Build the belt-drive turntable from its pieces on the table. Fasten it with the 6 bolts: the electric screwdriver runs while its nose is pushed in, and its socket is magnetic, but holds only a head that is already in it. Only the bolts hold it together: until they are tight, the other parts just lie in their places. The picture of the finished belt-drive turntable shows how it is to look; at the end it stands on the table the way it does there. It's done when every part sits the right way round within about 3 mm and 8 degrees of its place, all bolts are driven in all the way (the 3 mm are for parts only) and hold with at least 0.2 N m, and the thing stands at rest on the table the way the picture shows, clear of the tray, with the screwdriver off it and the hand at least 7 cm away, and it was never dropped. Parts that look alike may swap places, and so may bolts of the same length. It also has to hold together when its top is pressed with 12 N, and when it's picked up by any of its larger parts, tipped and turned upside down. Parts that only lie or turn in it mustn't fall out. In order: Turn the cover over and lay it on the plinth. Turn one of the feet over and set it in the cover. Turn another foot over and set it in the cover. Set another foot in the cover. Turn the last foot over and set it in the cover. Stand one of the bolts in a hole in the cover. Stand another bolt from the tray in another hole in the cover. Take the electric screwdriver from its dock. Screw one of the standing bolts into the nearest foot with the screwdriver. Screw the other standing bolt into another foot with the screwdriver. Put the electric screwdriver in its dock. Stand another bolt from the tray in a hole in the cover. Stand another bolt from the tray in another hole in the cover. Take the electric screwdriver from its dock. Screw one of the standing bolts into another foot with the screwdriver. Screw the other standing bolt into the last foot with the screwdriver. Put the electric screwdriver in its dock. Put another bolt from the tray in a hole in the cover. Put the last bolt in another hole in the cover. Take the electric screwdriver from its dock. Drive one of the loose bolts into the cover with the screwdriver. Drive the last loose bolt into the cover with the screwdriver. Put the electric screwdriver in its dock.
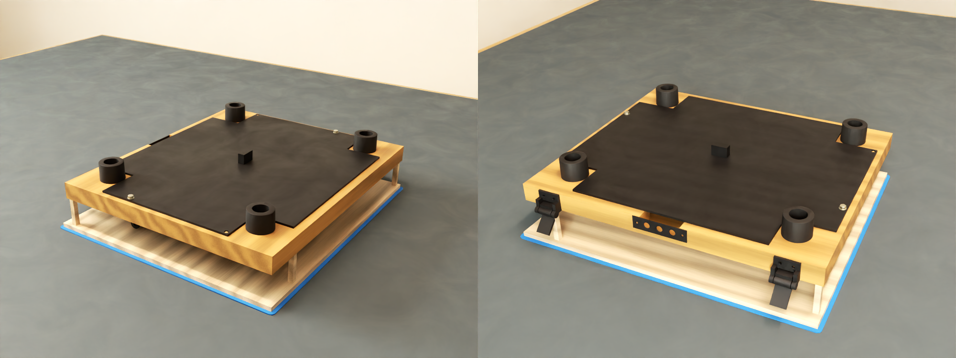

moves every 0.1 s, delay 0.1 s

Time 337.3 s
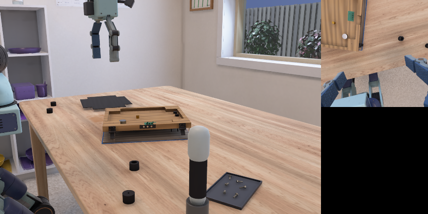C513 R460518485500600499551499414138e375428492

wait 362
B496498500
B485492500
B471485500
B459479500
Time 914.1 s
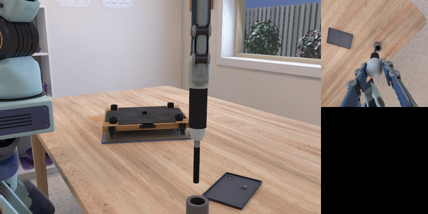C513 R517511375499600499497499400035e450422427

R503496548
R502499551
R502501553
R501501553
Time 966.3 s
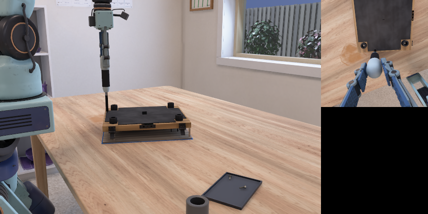C513 R448525549499600501536501407035e422416473

hold
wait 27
R500499500
R500495500
R500490500
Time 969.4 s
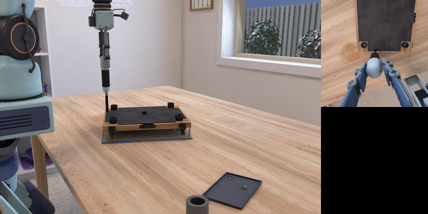C513 R448524549499600501539501408035e422416473

R502486503
R503485508
R506486517
R507488523
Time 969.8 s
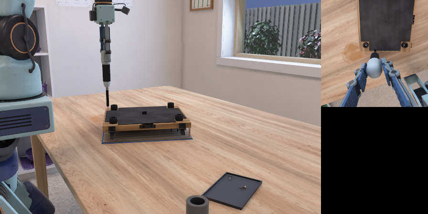C513 R449519551498600501539501408035e422416473

R508491524
R507495522
R505499515
R503503508
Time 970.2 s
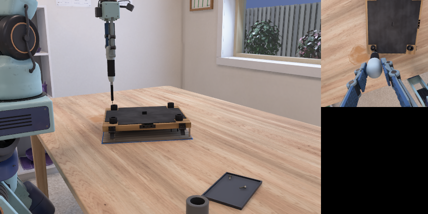C513 R452516561498600500539501408035e425420480

R502502503
hold
R500499500
hold
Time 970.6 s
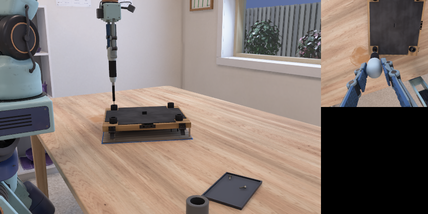C513 R453517563499600501539501408035e426421482

hold
hold
hold
hold
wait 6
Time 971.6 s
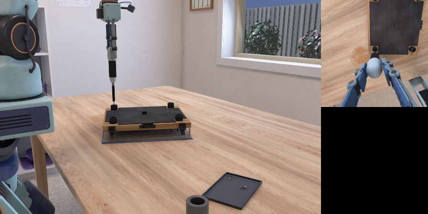C513 R453517563499600501539501408035e426421482

hold
hold
hold
hold
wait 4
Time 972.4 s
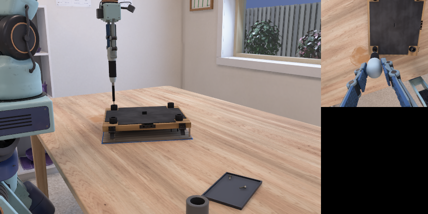C513 R453517563499600501539501408035e426421482

hold
hold
hold
hold
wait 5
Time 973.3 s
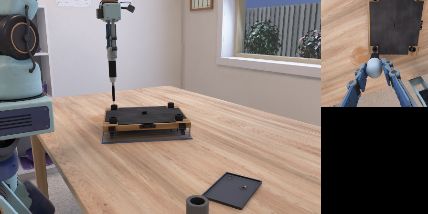C513 R453517563499600501539501408035e426421482

hold
R500500500
R500501500
R501502500
R501503500
R500504500
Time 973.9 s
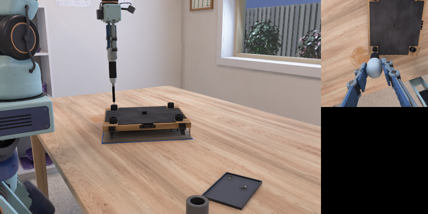C513 R453518563499600501539501408035e426421482

R500504500
R499504500
R499504500
hold
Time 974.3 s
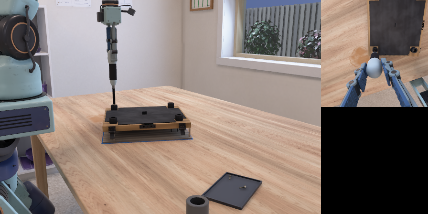C513 R453520563499600501539501408035e426421483

R500500500
R500500500
hold
R500500500
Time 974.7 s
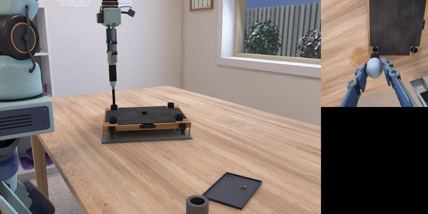C513 R453521563499600501539501408035e427421483

R500500500
R500500499
R500500499
R500500500
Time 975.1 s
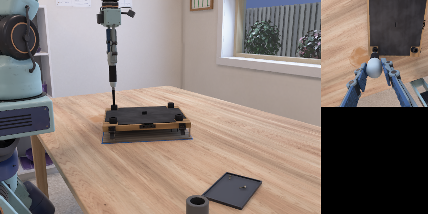C513 R453522563499600501539501408035e427421483

hold
R500500501
R500500500
R500500500
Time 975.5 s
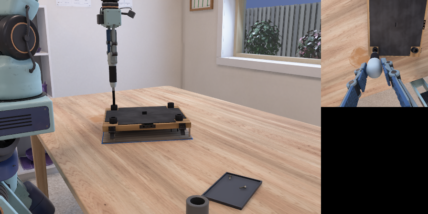C513 R453522563498600501539501408035e427422484

R500500500
R500501500
hold
R500501500
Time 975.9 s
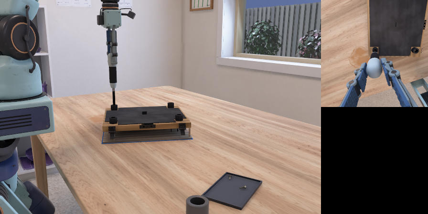C513 R453523563499600501539501408035e427422484

hold
R500501500
R500499500
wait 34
R500500499
hold
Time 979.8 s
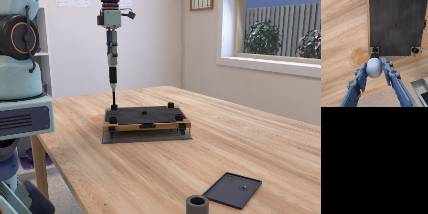C513 R453523563499600501539501408035e427422484

R501500499
hold
R500500501
R499500501
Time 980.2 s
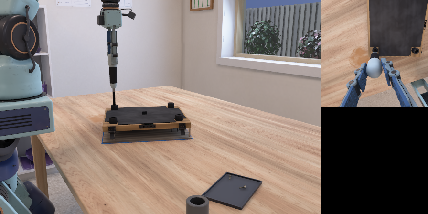C513 R453523563498600501539502408035e427422484

R498500501
R498500499
R499500498
R500500498
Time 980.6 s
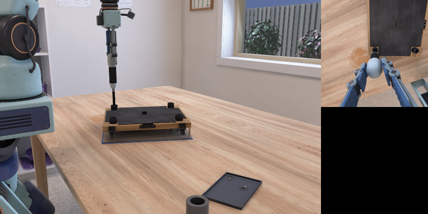C513 R453523563499600501539501408035e427422484

R501500499
R501499500
hold
R500499501
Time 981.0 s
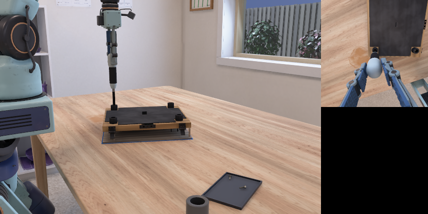C513 R453523563498600501539502408035e427422483

hold
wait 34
R500501500
R500503500
R500505500
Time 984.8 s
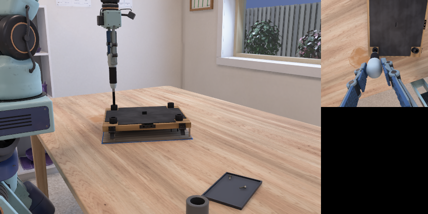C513 R453524563499600501539501408035e427422484

hold
hold
R500504500
hold
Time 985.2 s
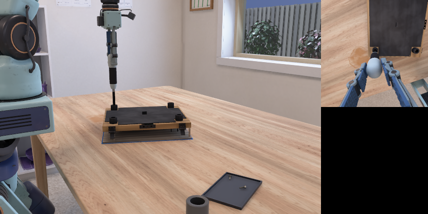C513 R453524563498600501539501408035e427422484

R500505499
hold
R500504500
hold
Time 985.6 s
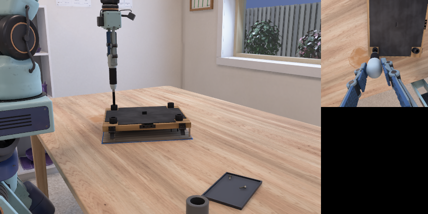C513 R453524563499600501539502408035e427422484

hold
R500505500
hold
hold
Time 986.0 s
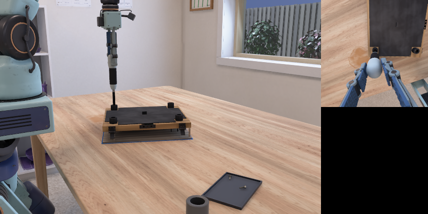C513 R453525563499600501539501408035e427422484

hold
hold
R500505500
hold
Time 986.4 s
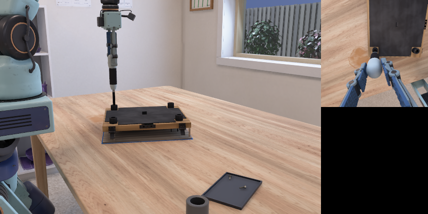C513 R453525563498600501539501408035e427422484

hold
hold
R500505499
hold
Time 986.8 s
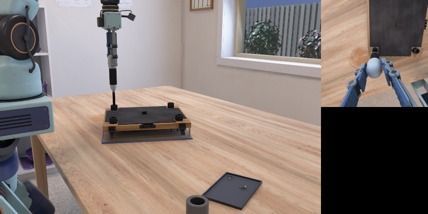C513 R453525563498600501539501408035e427422484

hold
hold
R500505500
hold
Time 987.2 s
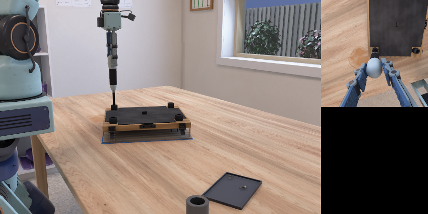C513 R453525563498600501539502408035e427422484

hold
hold
R500505500
hold
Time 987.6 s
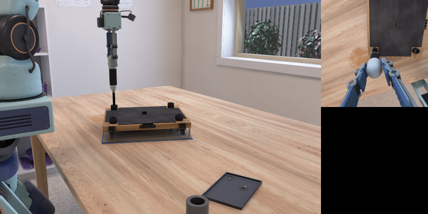C513 R453525563498600501539502408035e427422484

hold
hold
R500505500
hold
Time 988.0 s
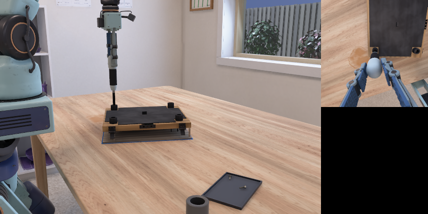C513 R453525563498600501539501408035e427422485

hold
R500505499
hold
hold
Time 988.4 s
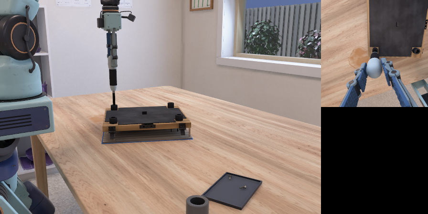C513 R453526563499600501539502408035e427422485

hold
R500505500
hold
hold
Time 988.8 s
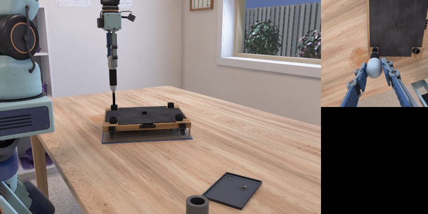C513 R453526563499600501539502408035e427422485

hold
hold
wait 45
R500502500
R500495499
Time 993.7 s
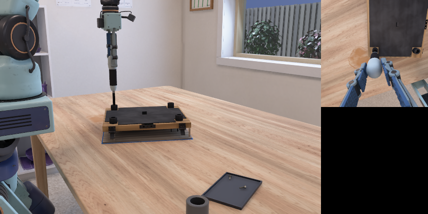C513 R453526563499600501539501408035e427422485

R500488499
R501484497
R505482493
R511486487
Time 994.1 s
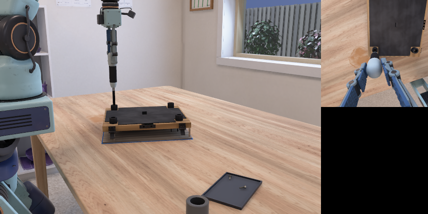C513 R453521562498600501539501408035e427421483

R517489480
R522490472
R527492466
R532493461
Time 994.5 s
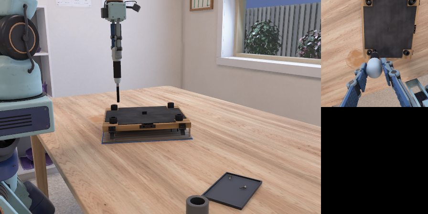C513 R460516554498600501539502408035e426418476

R534495458
R533497458
R533499458
R533498456
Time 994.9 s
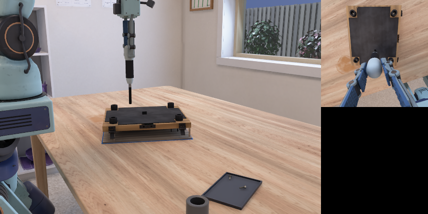C513 R474515536498600502539502408035e427415467

R534497455
R532497455
R530498454
R528497454
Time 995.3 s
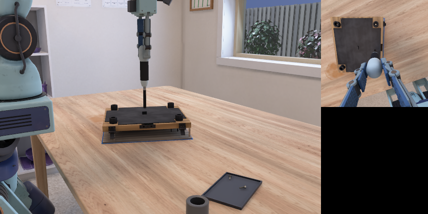C513 R489514517498600501539502408035e427414461

R527497453
R528498450
R528498449
R525497449
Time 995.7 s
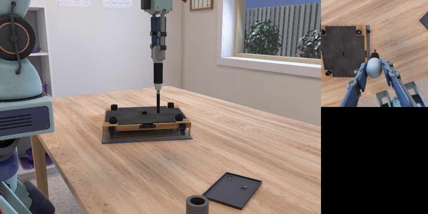C513 R501513496498600501539502408035e428413456

R520497449
R517496451
R516496451
R516497450
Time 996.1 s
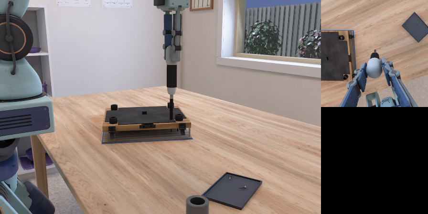C513 R510512473498600501539502408035e431414452

R514499449
R511498449
R509497446
R506498446
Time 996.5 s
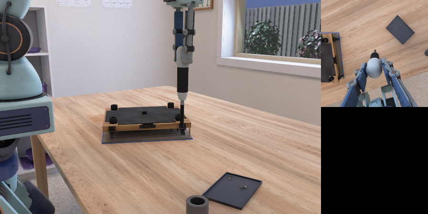C513 R517512451498600501539502408035e434414449

R504499446
R504498447
R503497449
R502498448
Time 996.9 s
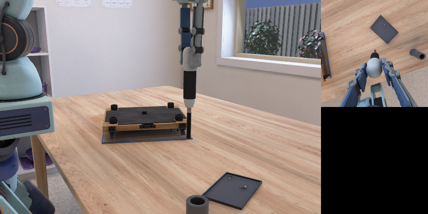C513 R519511427498600501539502408035e438415445

R500499448
R498499446
R497498447
R497497448
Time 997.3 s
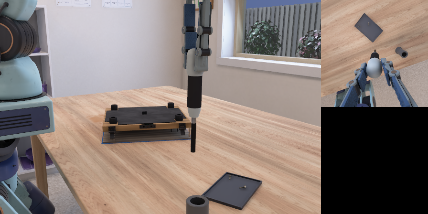C513 R519511404498600501539502408035e444418439

R498496449
R498497453
R499499458
R499500466
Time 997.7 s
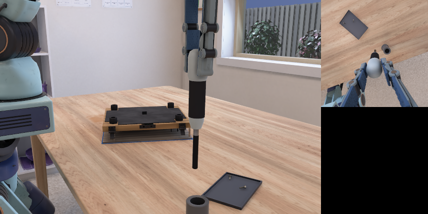C513 R518510381498600501539502408035e451422432

R500502473
R500504482
R500504490
R500502496
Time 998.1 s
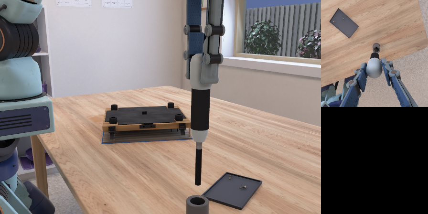C513 R518511369498600501539501408035e455425426

hold
R500499500
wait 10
R500500500
R499505501
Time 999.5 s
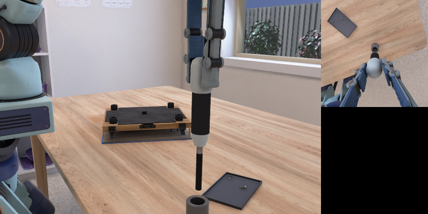C513 R518512368498600500539501408035e455426425

R498511501
R498516501
R498520500
R498524500
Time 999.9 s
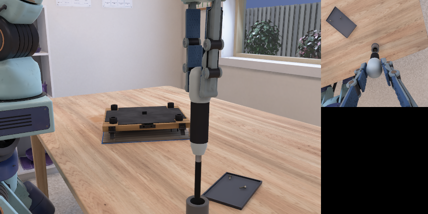C513 R517517368498600500539501408035e456426425

R499526499
R499525500
R500521501
R500518500
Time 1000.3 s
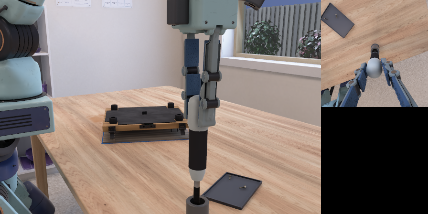C513 R517528368498600501539501408035e459428424

R499516499
R499511499
R500507499
hold
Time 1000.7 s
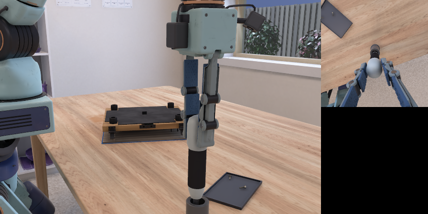C513 R517536368498600501539501408035e461430423

hold
hold
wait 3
R500500500
R500502500
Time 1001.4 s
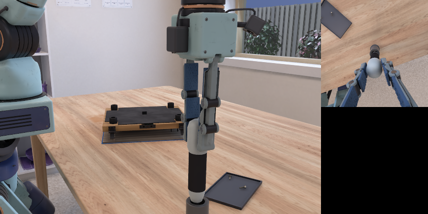C513 R517537368498600500539501408035e461430423

R500503500
R500502500
R500502500
R499502500
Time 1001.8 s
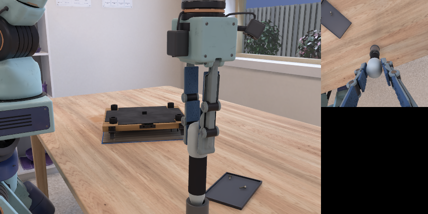C513 R517538368498600500539501408035e462431422

R499502500
R499502500
R499502500
R499501500
